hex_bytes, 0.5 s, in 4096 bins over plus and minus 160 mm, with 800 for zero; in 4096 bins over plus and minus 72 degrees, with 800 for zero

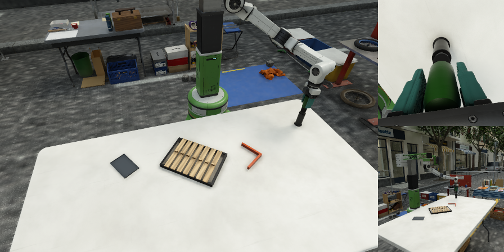R 683 864 1108, -1 100 0, 7 0 -100, 47. Base. Camera 1032, -2 68 73, 100 3 0

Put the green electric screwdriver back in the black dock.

7F98087F9800800800613800800800
